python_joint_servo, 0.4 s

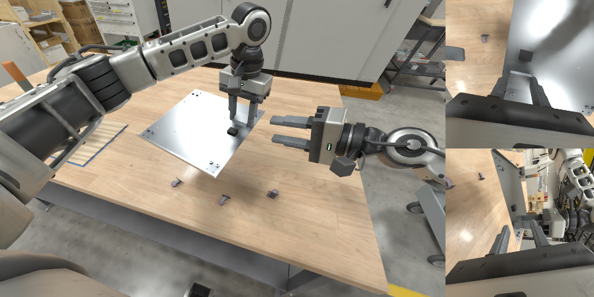R joints 64 49 -76 112 -62 21 -144, 449 2 230, 24 94 -24, -4 26 97, 43. L joints 83 22 -72 80 81 -104 40, 506 95 202, 0 0 -100, 27 96 0, 43. Torso joints 378. Base. Head 18 46. Camera 117 25 492, 66 21 -72, 30 -95 0
right.servo_j([1.121, 0.857, -1.334, 1.949, -1.077, 0.359, -2.511])
right.gripper.move(0.043)
left.servo_j([1.453, 0.386, -1.258, 1.399, 1.413, -1.809, 0.705])
left.gripper.move(0.043)
torso.move(0.378)
base.move(0.000, 0.000, 0.000)
head.move(0.307, 0.803)

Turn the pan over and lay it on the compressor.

right.servo_j([0.683, 0.748, -1.118, 1.971, -1.003, 0.258, -2.877])
right.gripper.move(0.034)
left.servo_j([1.455, 0.378, -1.266, 1.391, 1.409, -1.819, 0.708])
left.gripper.move(0.033)
torso.move(0.382)
head.move(0.308, 0.803)
